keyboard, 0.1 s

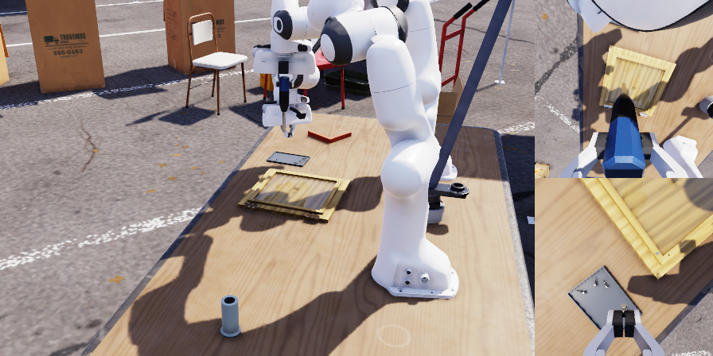R 77 778 2040, 8 93 -37, -85 -13 -51, 2. L 54 531 1863, 0 100 1, 99 0 -10, 32. Camera 901, 0 43 91, 100 0 0

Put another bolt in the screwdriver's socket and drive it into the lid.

R> a2 r6 s15 k7 e4 l2 x2 L> x32
